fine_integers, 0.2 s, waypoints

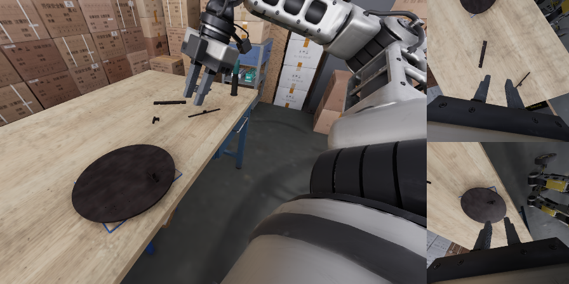R 383 -289 294, 17 35 -92, -98 3 -17, 27. L 458 426 317, 25 -31 -92, -81 44 -37, 32. Base. Head -46 40. Camera 99 -61 459, 53 -55 -64, -72 -70 0
38273,-28863,29382,-19455,19490,1802,2701,45807,42554,31693,-15003,26135,-6160,3249,0,0,0,-8003,6965

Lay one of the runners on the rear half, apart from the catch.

38282,-28866,29397,-19492,19480,1802,2701,45453,45085,29466,-16831,24983,-7109,3249,0,-1,-1,-7999,6966
